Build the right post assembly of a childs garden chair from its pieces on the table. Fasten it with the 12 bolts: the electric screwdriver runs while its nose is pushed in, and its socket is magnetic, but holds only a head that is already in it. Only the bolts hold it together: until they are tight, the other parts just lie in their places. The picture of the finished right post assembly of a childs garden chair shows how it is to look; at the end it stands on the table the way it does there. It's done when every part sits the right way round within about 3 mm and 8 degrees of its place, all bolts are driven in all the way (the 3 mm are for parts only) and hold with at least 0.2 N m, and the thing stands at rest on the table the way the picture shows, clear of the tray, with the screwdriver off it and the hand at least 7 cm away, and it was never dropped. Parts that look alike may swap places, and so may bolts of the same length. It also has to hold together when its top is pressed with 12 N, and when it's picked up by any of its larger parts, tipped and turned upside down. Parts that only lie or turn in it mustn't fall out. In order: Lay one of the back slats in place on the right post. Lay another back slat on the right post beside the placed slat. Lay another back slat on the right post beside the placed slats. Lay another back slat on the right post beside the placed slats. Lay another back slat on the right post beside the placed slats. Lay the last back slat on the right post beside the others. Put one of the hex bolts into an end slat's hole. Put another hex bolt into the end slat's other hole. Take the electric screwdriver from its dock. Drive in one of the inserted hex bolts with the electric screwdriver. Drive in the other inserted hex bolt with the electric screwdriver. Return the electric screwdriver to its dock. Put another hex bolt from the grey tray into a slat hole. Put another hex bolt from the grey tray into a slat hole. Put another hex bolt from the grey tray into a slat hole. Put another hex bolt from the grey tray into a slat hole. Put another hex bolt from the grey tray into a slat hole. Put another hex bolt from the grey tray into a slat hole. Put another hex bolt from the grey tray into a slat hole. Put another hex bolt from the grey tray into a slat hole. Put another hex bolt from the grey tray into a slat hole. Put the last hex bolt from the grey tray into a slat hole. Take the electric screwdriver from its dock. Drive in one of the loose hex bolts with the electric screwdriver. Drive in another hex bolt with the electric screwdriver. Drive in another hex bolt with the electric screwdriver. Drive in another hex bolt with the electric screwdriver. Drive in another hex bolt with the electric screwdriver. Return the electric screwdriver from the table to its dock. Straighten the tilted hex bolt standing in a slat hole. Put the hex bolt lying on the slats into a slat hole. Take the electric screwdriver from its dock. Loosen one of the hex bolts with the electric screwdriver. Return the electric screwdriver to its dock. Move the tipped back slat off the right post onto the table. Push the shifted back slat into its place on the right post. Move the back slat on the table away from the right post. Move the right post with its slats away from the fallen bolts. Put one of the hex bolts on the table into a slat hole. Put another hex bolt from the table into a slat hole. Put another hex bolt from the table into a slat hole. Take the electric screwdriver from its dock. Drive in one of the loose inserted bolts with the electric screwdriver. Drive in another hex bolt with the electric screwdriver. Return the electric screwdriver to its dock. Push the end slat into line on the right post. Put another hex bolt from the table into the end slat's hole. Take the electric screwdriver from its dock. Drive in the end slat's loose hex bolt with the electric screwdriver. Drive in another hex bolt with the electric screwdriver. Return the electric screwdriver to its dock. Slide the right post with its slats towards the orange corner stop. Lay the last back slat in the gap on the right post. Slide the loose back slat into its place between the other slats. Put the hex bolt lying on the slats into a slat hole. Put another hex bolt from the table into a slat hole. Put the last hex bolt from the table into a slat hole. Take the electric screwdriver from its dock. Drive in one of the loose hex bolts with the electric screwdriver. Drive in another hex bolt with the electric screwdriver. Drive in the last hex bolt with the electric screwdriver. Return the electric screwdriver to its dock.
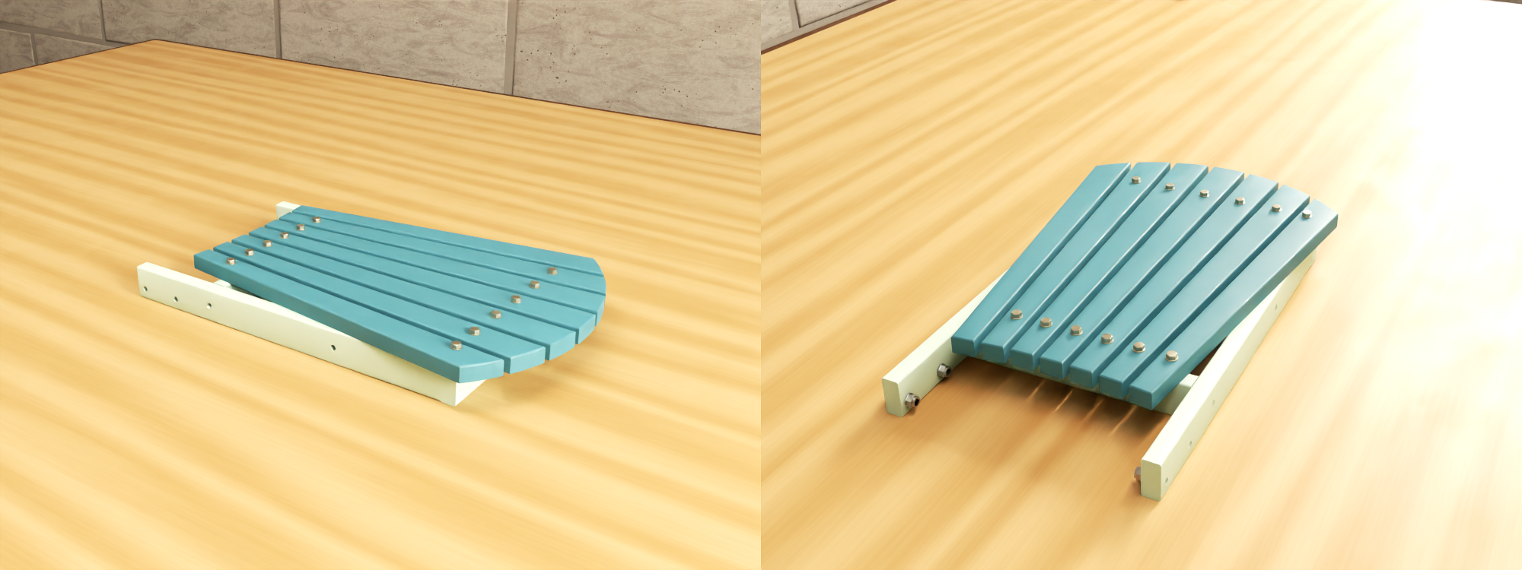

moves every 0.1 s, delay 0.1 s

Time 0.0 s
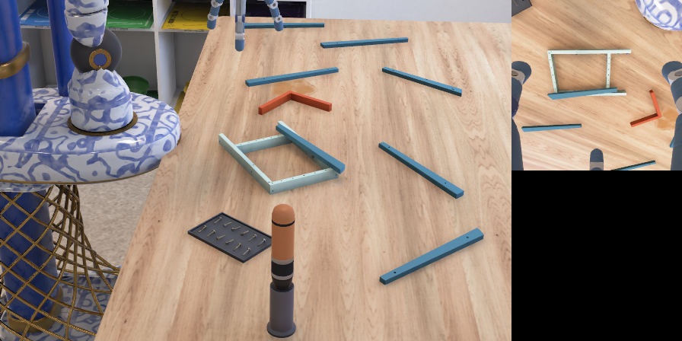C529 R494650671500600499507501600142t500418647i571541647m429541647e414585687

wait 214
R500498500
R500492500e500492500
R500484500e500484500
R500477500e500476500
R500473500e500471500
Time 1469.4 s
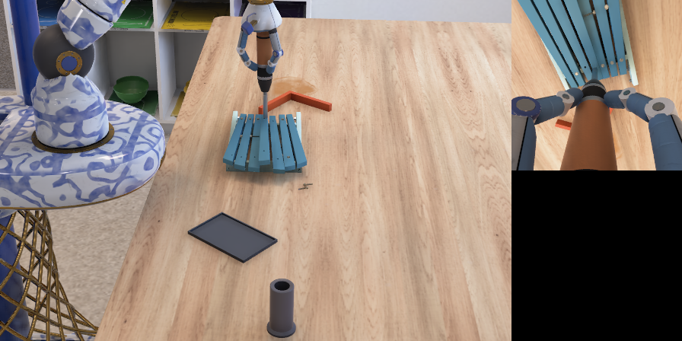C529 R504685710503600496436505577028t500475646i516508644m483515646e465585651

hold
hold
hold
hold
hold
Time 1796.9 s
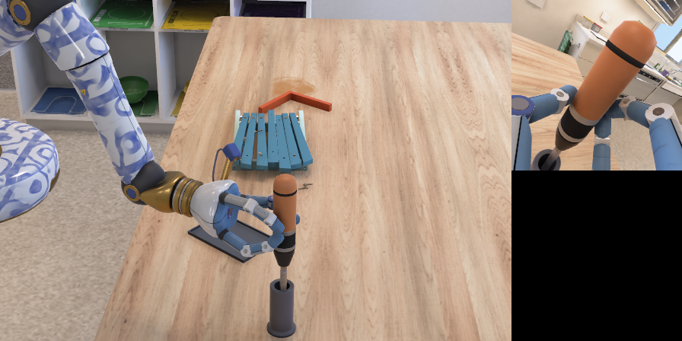C529 R510677522589505454454499411025t500469646i508513640m492513641e419601565

R500505501
R500504501
R500505500
R500505500
R499505500
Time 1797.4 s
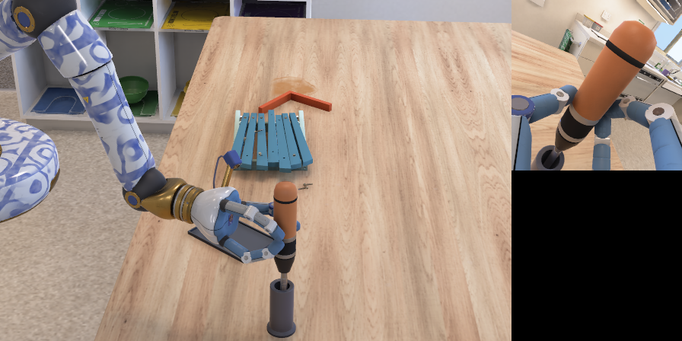C529 R511680522589505454454499411025t500469647i508513640m492513641e420604564

R499505501
R499505500
R500505500
R500505500
R500505501
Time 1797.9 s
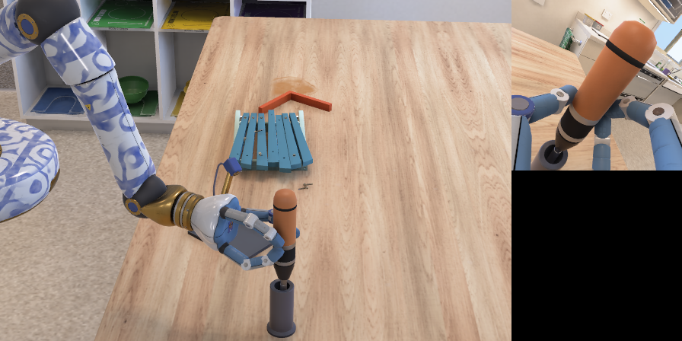C529 R510683522589505454454499411025t500469647i508513640m492513641e421606563

R500504500
R500504500
R499505500
R499505500
R500505500
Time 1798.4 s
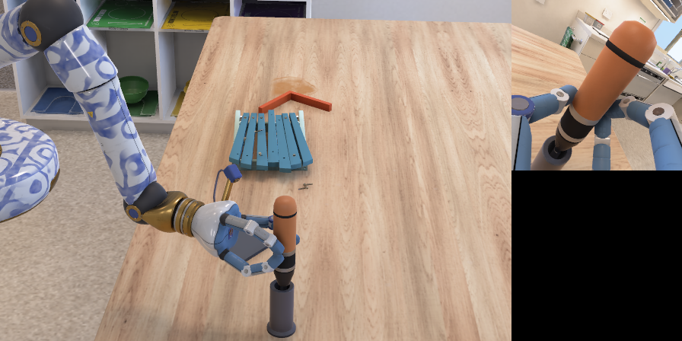C529 R510686522589505454454499411025t500469647i508513640m492513641e422609562

R500504500
R500505500
R499505500
R500499500
R500498500m507485493
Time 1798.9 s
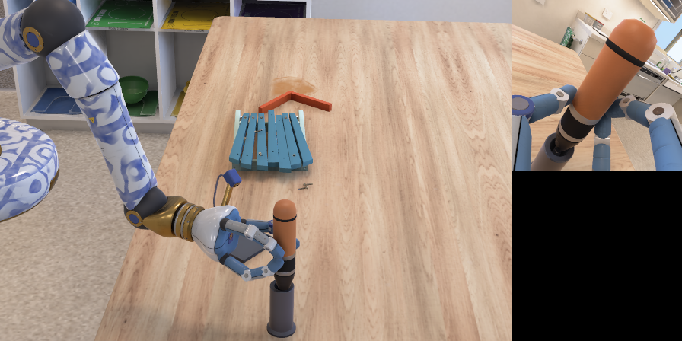C529 R511688522589505454454500411025t500468647i508512640m492513641e423611562

hold
hold
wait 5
R499500500
R499501500
hold
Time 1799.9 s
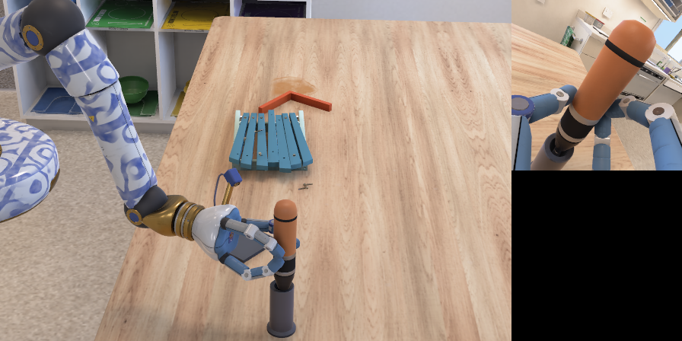C529 R511688522589505454454499411025t500468647i508512640m492513641e423610562

R500501500t500526489i491487492m510486491
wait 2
R500499500
hold
R500498500i492487493
R500498499
hold
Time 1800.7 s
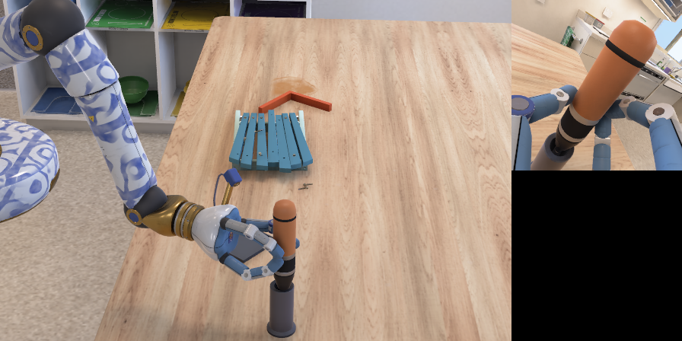C529 R510688522589505454454500411025t500469647i507513640m492513641e423610562

R499497499
R498496500
R498497501
R499499501
R500501500
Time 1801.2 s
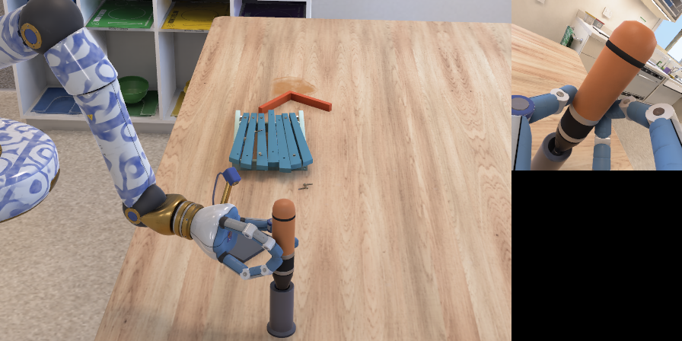C529 R510687522589506454454499411025t500469647i507513640m492513641e423610562

hold
R500501500
hold
R500501500m510486492
R500502500
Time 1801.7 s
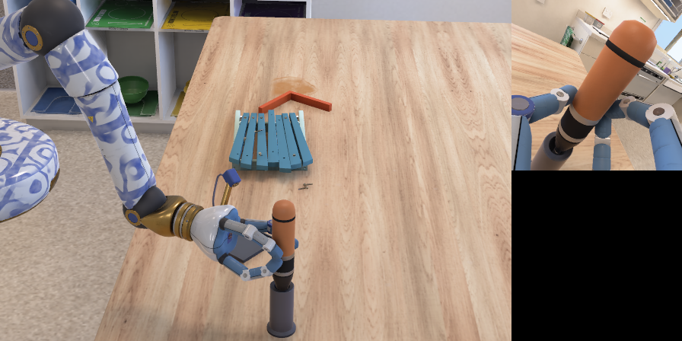C529 R510688522589505454454499411025t500469647i507513640m492513641e423610562

R500501501
R500500502i492486493
R500499502
hold
R502498500
R503498500
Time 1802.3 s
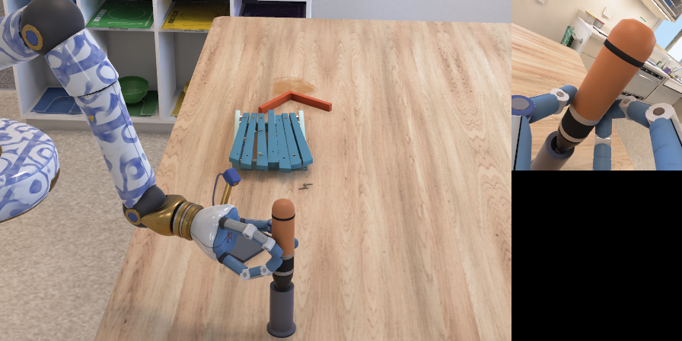C529 R510688523589505454454499411025t500469646i508513640m493513641e423610562

R502497501
R500496500
R500497499
R500499499
R500501500
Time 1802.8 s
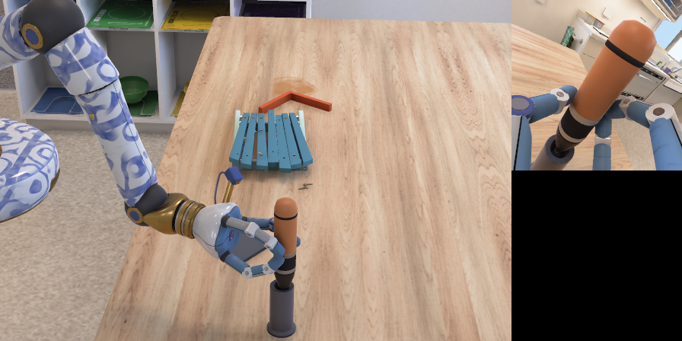C529 R511687522589505454454499411025t500469646i507513640m492513641e423610562

hold
R500501500
R500501500
R500501500
R499502501
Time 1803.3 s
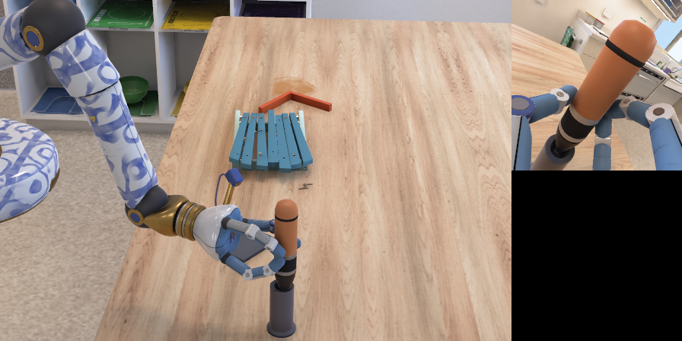C529 R511688522589505454454499411025t500469646i507513640m493513641e423611562

R499501501
R500500499m509485492
R500499498
R500499498
R499498498i492487493m509486492
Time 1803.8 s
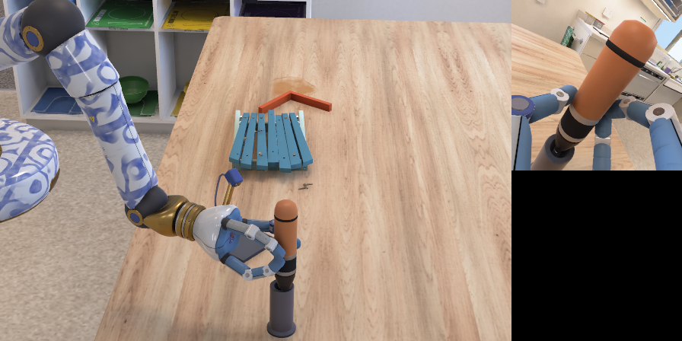C529 R511688522589505454454500411025t500469647i507513640m493513641e423611562

hold
R498498499
R498496500
R498497500
hold
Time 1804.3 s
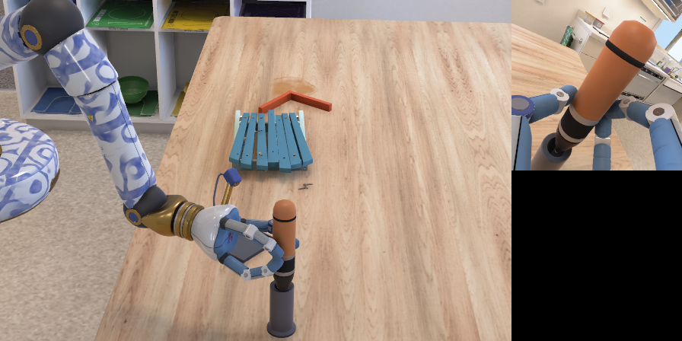C529 R510687522589505454454499411025t500469647i507513640m492513641e423610562

R499500500
R500501500
R500501500
R500501500
hold
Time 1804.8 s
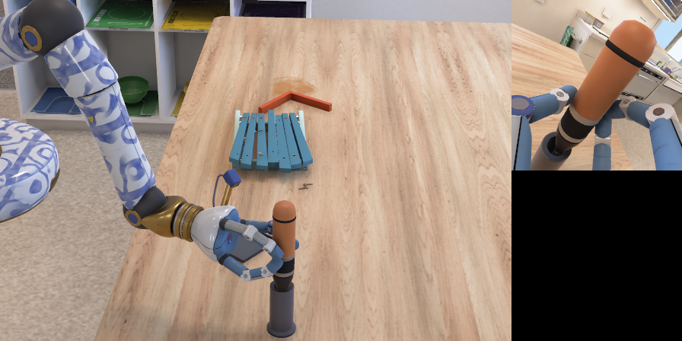C529 R510688522589505454454499411025t500469646i507513640m493513641e423610561

R500501500
R501501501
R500500501
R499499501
hold
R499498501
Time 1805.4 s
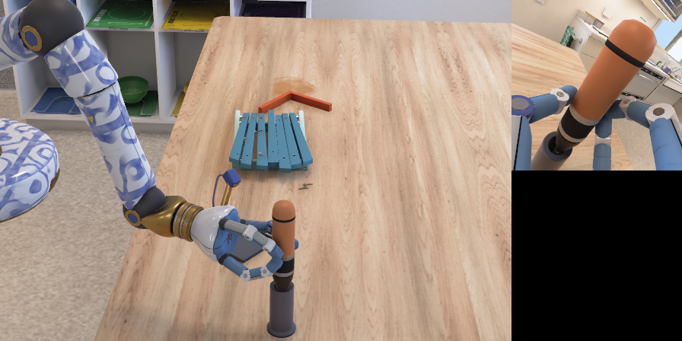C529 R510688522589505454454500411025t500469646i507513640m493513641e423610561

R499498502
hold
R500496501
R500497501
R500499501
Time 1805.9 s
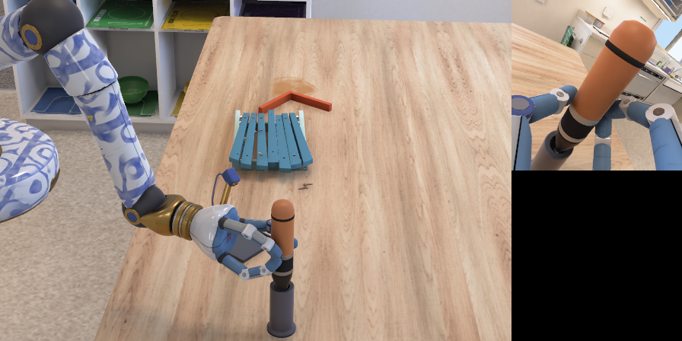C529 R510687522589505454454499411025t500469646i507513640m493513641e423609562

hold
R500500500
R500501500
hold
R500501500
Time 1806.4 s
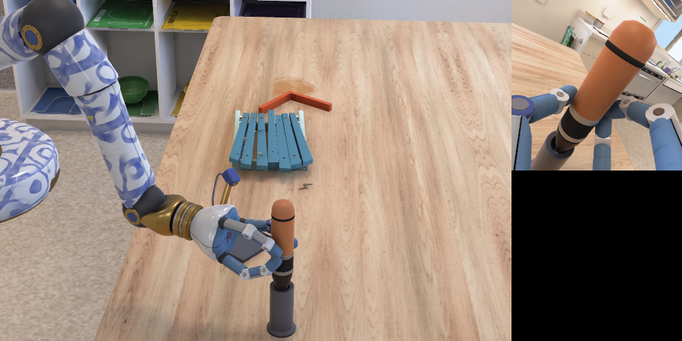C529 R510688523589505454454499411025t500469646i507513640m493513641e423610562

R499501501
R499501500
R499501500
R500501500
R500501500
